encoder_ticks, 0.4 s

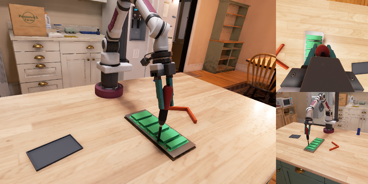R joints 7 31 91 -7 44 -22, 514 -50 177, 34 1 -94, 2 -100 0, 34. Camera 863 -447 431, -73 56 -39, 58 81 9
2126,2405,3085,1970,2547,1792,34

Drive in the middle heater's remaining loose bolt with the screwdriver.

2124,2388,3079,1956,2573,1792,0
